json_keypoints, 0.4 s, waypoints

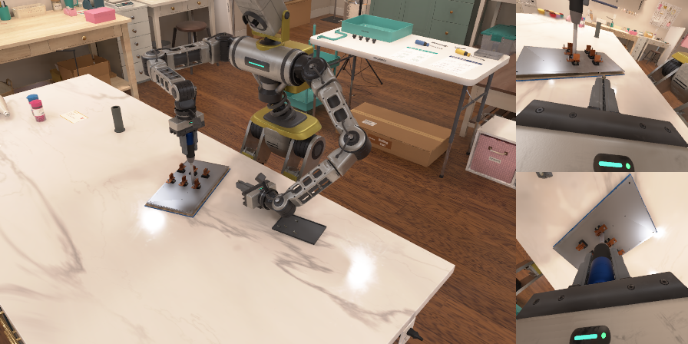R 434 -16 930, 0 2 -100, 100 -5 0, 31. L 360 150 818, -9 -99 -13, -100 9 0, 2. Base. Camera 1246 1035 1683, -62 -56 -54, -67 74 0
{"right": {"points": [433.3, -17.9, 1050.0, 408.2, -14.7, 929.9, 459.1, -17.4, 930.0]}, "left": {"points": [370.6, 268.1, 833.6, 349.2, 150.5, 818.5, 370.8, 148.6, 818.4]}, "base": [0.0, 0.0, 0.000]}

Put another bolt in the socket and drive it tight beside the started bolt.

{"right": {"points": [432.6, -19.2, 1043.7, 422.9, -16.3, 923.7, 442.9, -17.4, 923.7]}, "left": {"points": [370.6, 268.1, 833.3, 349.9, 150.4, 818.4, 370.2, 148.6, 818.3]}, "base": [0.0, -0.1, 0.000]}
